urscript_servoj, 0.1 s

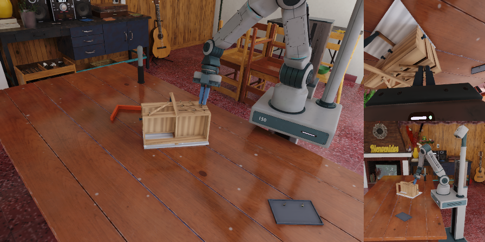R joints 8 28 -60 130 68 53 -126, 341 -293 176, 41 9 -91, -18 98 2, 6. Torso joints 505. Base. Camera 1234 162 679, -73 -45 -52, -55 83 4
servoj([0.1429, 0.4864, -1.0389, 2.2764, 1.1892, 0.9280, -2.1975])
rq_move(241)
set_torso([0.505])
set_base([0.000, 0.000, 0.0000])

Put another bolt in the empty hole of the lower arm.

rq_move(243)
set_base([0.000, 0.000, -0.0002])
